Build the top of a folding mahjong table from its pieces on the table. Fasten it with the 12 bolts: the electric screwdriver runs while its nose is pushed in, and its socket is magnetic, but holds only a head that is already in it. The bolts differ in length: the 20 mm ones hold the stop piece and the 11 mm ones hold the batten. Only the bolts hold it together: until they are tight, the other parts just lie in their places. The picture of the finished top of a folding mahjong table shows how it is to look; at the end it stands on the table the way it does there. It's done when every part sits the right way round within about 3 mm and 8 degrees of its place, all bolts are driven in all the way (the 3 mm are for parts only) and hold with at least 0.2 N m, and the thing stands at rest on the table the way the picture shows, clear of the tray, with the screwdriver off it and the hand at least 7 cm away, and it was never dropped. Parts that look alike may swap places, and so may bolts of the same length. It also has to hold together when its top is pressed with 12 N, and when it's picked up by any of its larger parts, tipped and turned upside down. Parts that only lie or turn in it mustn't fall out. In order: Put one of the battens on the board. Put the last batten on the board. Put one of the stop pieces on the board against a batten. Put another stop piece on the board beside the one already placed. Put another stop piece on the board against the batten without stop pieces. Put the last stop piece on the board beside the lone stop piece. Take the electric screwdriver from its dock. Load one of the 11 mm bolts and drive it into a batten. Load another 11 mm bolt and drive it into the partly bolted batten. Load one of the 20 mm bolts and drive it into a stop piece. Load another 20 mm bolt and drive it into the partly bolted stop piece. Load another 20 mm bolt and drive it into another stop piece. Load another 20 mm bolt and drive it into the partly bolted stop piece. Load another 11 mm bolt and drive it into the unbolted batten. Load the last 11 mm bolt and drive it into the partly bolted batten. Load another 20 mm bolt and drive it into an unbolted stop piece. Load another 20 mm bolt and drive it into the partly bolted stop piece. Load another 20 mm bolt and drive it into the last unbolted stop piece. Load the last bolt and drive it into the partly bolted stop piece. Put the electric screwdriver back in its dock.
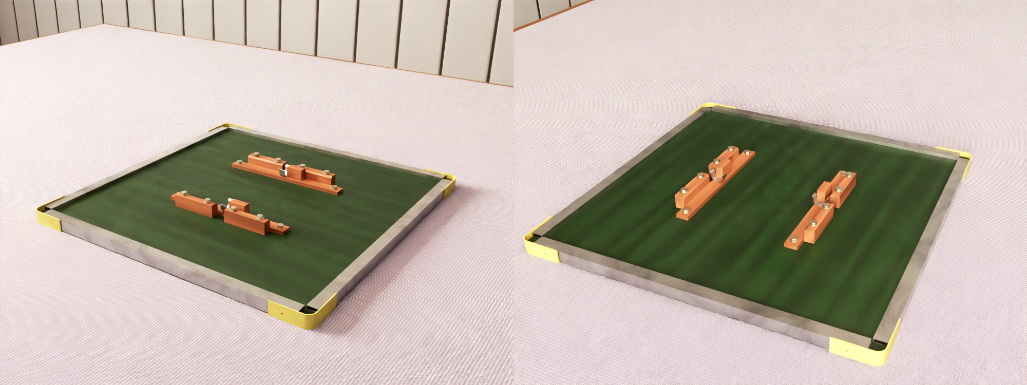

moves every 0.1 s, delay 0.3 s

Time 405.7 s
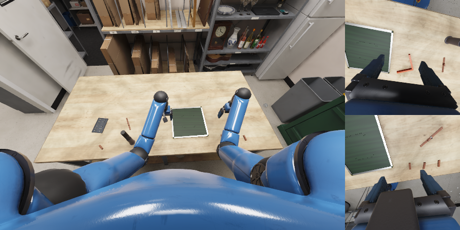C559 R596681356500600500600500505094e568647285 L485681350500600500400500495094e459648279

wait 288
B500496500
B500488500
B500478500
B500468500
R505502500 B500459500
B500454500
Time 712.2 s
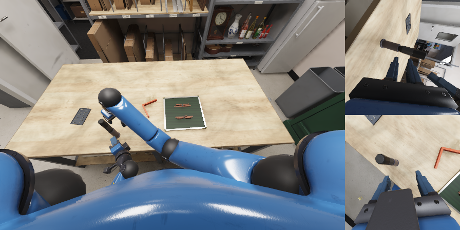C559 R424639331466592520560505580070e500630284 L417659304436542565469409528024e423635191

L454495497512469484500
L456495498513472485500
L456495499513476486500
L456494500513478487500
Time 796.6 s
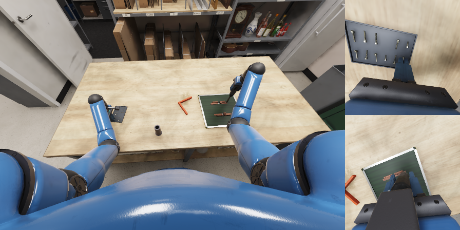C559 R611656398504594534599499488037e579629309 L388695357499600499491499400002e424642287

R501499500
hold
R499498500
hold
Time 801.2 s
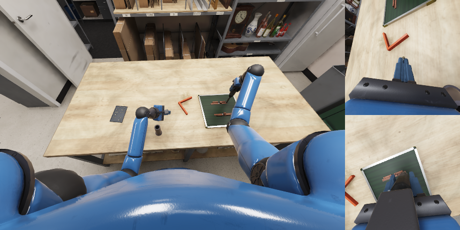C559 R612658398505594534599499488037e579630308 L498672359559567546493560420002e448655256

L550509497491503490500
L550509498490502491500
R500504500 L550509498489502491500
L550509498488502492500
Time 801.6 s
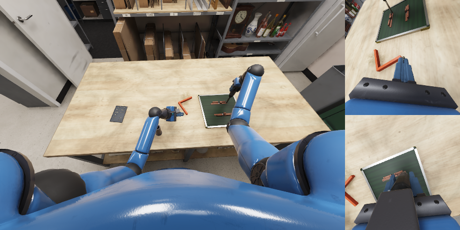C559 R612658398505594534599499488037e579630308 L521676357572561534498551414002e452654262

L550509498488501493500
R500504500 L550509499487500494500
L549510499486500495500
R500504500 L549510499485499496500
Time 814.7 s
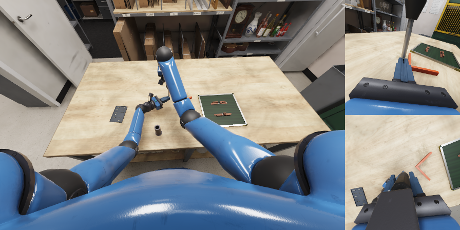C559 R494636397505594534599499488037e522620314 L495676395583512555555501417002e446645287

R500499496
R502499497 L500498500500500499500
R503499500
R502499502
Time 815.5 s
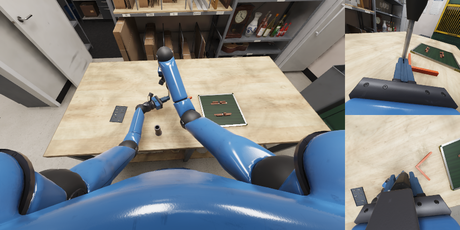C559 R494636397504594534599500488037e522620314 L495676395583511555555501417002e446645287

R500503498
R500504499
hold
hold
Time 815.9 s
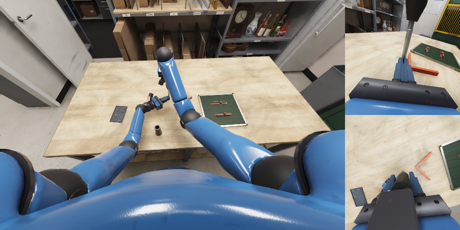C559 R494636397505594534599499488037e522620314 L495676395583512555555500417002e446645287

hold
R500501499
hold
R500500499
R500498500
R500498500
hold
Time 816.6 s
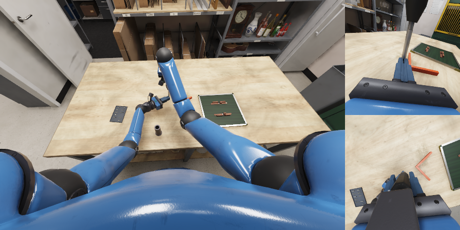C559 R494637397505594534599499488037e522620314 L495676395583512555555500417002e446645287

R500500499
hold
hold
hold
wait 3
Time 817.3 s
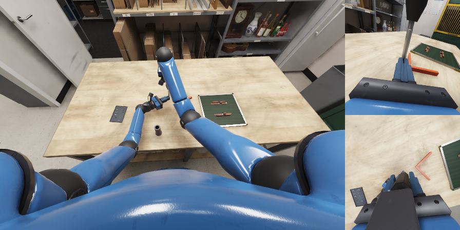C559 R494636397505594534599499488037e522620314 L495676395583512555555500417002e446645287

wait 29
L500498499501500500514
L500499499501500500511
hold
hold
hold
hold
hold
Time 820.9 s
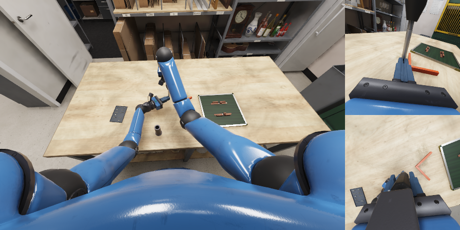C559 R494636397505594534599499488037e522620314 L495676395583511555555501417002e446645287

hold
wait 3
R500496499 L499499499
R501494499 L496499497
R506493499 L490499495501500502500
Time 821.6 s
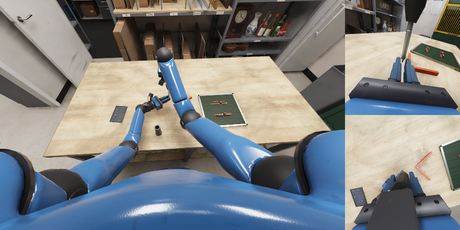C559 R494637397505594534599499488037e522620314 L495676395583511555555501417013e446645286

R514493499 L482499492502501504495
R526496498 L472500492504501510500
R538502498 L463503493507501517500
R544505499 L457505495508502522500
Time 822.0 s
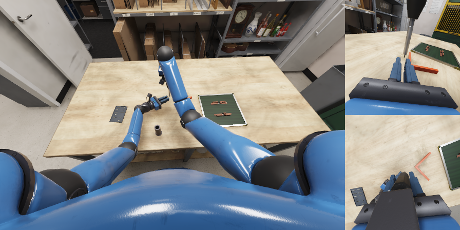C559 R496635397505594534599499488037e523620314 L491676393583512555555503416013e445646285

R546506499 L453506497508503526500
R545506499 L449507499507504529500
R544507499 L448508499506504530500
R545507499 L448507499504503529500
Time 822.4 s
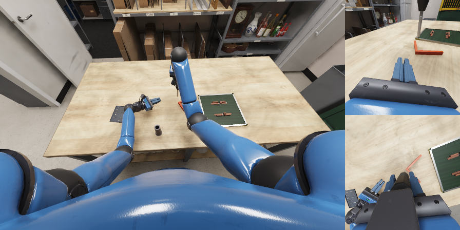C559 R510636397504594534599500488037e531625314 L477677391579526555550522417005e441648281

R545507499 L448506499501503529500
R546506499 L448506499498503529500
R546506499 L447507498496503529500
R545506499 L447506497493503527500
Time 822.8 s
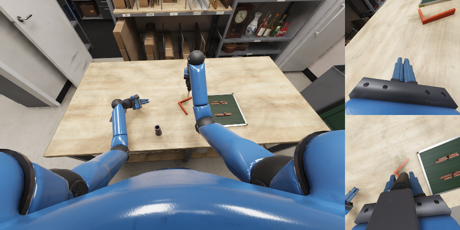C559 R531640397504594534599500488037e541630312 L454680390565553554530548418005e436647281

R546505499 L447506496490503526500
R546506499 L446506495487503525500
R545506499 L446506495484502524500
R543506499 L450505495481502521500
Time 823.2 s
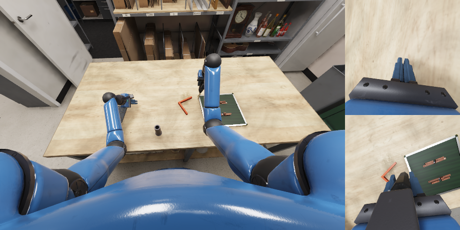C559 R553643396504594534599500488037e551633310 L427684389535582546501549413005e432644286

R541506498 L457504494479503516500
R531508498 L468502495480502511500
R519509499 L480500496483502506500
R509508499 L490499497488501502500
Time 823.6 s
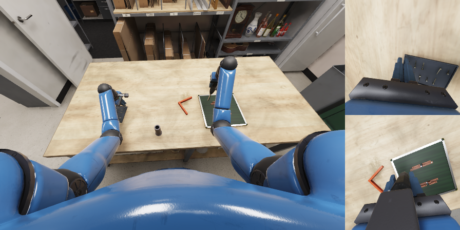C559 R571646396504594534599500488037e561633309 L406686387509596526486527405005e427636297

R503505498 L496499498
hold
R499499499
hold
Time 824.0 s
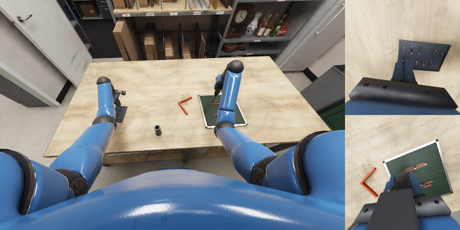C559 R581651396504594534599499488037e565634307 L396687385499600500481500402005e423623309

hold
hold
hold
hold
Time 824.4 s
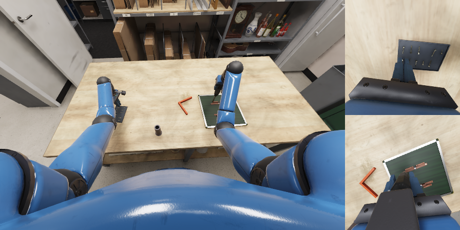C559 R581652396505594534599499488037e565635307 L396687385499600500482500402005e423623310

hold
hold
R500498499
hold
hold
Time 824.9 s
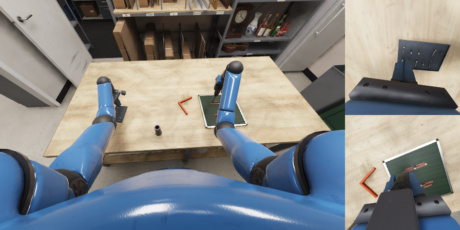C559 R581652396505594534599499488037e565635306 L396687385499600500481500402005e423623310

hold
hold
hold
hold
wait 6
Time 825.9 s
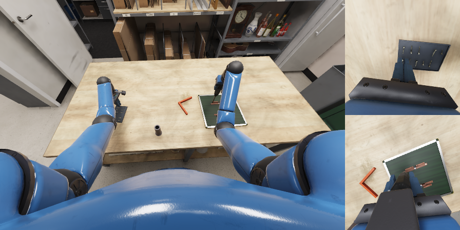C559 R581652396505594534599499488037e565635306 L396687385499600500481500402005e423623310

hold
hold
hold
hold
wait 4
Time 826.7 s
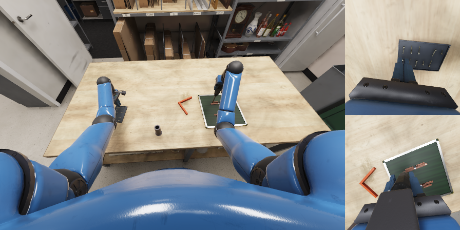C559 R581652396505594534599499488037e565635306 L396687385499600500481500402005e423623310

hold
hold
hold
hold
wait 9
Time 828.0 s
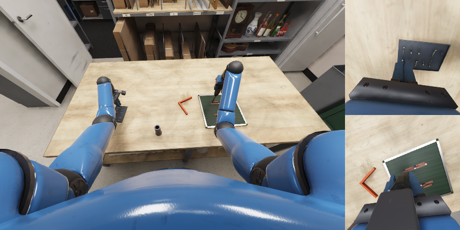C559 R581652396505594534599499488037e565635306 L396687385499600500481500402005e423623310

hold
hold
hold
hold
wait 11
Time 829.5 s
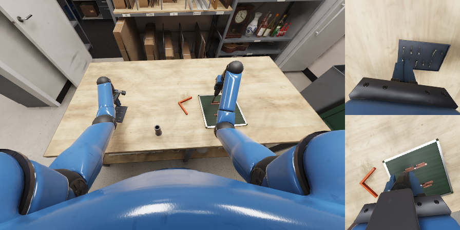C559 R581652396505594534599499488037e565635306 L396687385499600500481500402005e423623310

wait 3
R500500498 L503504499500498500500
R499503497 L507509499500496500500
R499504498 L509512498500494501500
R500503499 L508511498500494501500
R500502499 L505509499500496500500
L501507499
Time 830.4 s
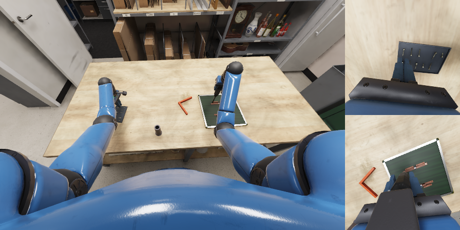C559 R581652395505594534599499488037e565635306 L397688385499600500484500401005e423623310

R499499499 L500504499
R498499498 L500502499
R499499498 L500502498
R502499498 L500501497
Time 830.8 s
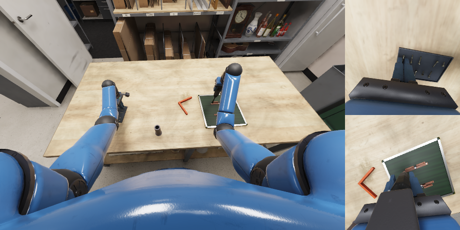C559 R581655395505594534599499488037e565636305 L400694384498600500491499400005e425624309

R503499499 L500500498
R502499501 L500501499
R500499502 L501501500
R498498502 L503500500
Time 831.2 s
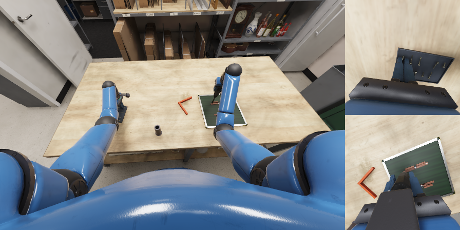C559 R581655395505594534599499488037e565636305 L400695384498600500491499400005e425624309

R497497500 L503500499
R497497497 L501501499
R499498497 L500501500
R501499497 L500501500500500500495
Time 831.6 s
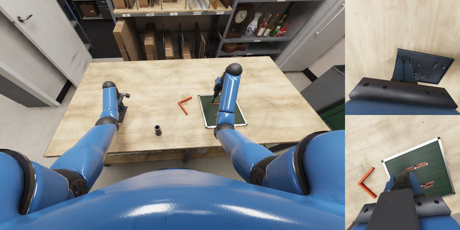C559 R581655395504594533599500488037e565636305 L400695384498600500491499400005e425625309

R502499499
R501499501
R500500501
R499501500 L500501499
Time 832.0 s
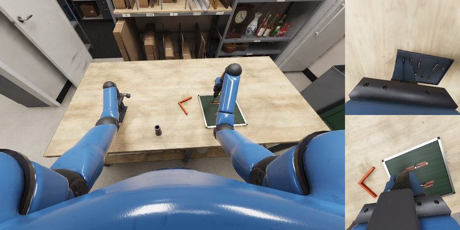C559 R581655395505594534599499488037e565636305 L401695384498600500491500400005e425625309

hold
hold
hold
hold
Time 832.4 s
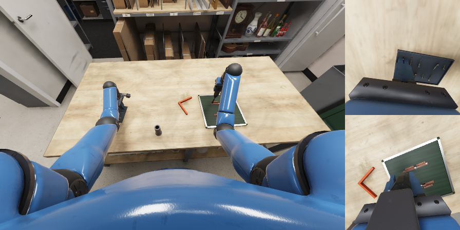C559 R581655395505594534599499488037e565636305 L401695384498600500491500400002e425625309

hold
hold
hold
hold
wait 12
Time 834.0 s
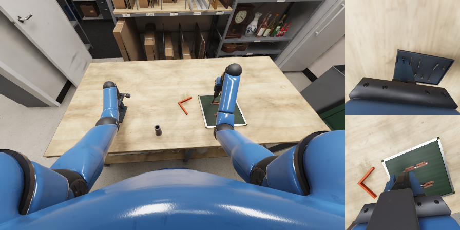C559 R581655395505594534599499488037e565636305 L401695384498600500491500400002e425625309

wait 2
R500500501 L500500499
R500498501 L500497499
R500497501 L502492500502500500500
L506487502506500501500
L515486500510500501500
R500498499 L526488498514501499500
R500498500 L538492495515501497500
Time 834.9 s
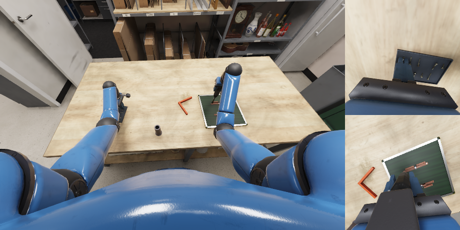C559 R581655395505594534599499488037e565636305 L401694384498600500491500400002e426626307

R501498500 L547496494515502495500
R501498501 L552499494514502493500
R499499501 L553500494512502492500
R497498499 L553500493510503491500
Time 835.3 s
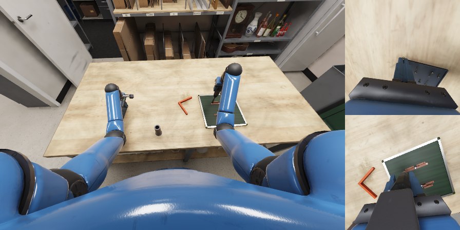C559 R581655395505594534599499488037e565636305 L412689383499598520490520403002e433639295

R498498497 L554500492508503490500
R500499497 L554499492507503489500
R502499497 L554499492506503489500
R502498499 L553499492504504489500
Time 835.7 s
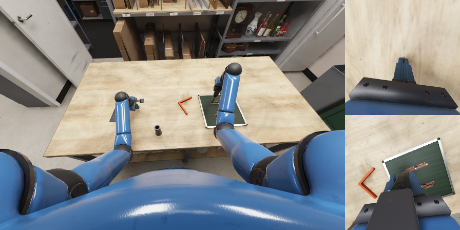C559 R581655396505594534599499488037e565636305 L432688381509593536490537408002e440648280

R502498501 L553499491503504488500
R501499502 L553500491502504488500
R498499502 L553499491501504488500
R497499501 L553499490500503488500
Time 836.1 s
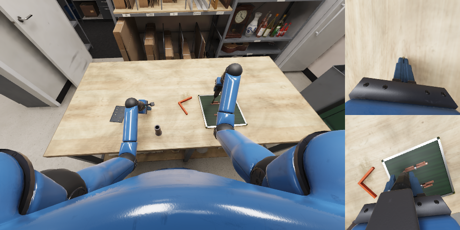C559 R581654395505594534599499488037e565636305 L460688377527585544493548413002e445651272

R497499498 L553499490499503488500
R499499497 L553499490498504488500
R501499497 L553499490497504488500
R502499498 L553499490497503488500
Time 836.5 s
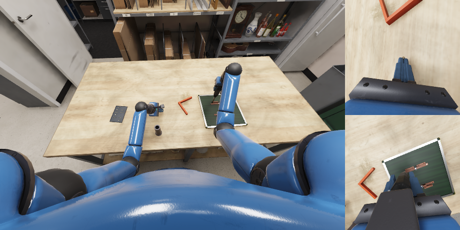C559 R581655396505594534599499488037e565635306 L484688373544578544497550414002e449652268

R501499500 L552499489496503489500
R500499501 L552499489494503489500
R500499500 L552499489493503489500
R500500499 L552499489493502490500
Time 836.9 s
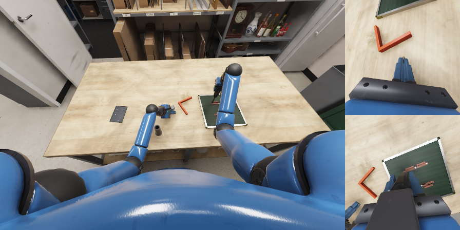C559 R581655395505594534599500488037e565636305 L505688369558571539501547412002e452652269

L552500489492502490500
L552499489491502491500
L552499489490501492500
L552499489489501492500
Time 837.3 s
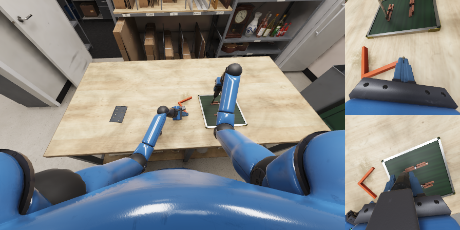C559 R581655395504594534599499488037e565636305 L531688363572563529505537407002e458650272

L552499490488501493500
L549498490488500495500
L543498491489499496500
L533499493490499497500
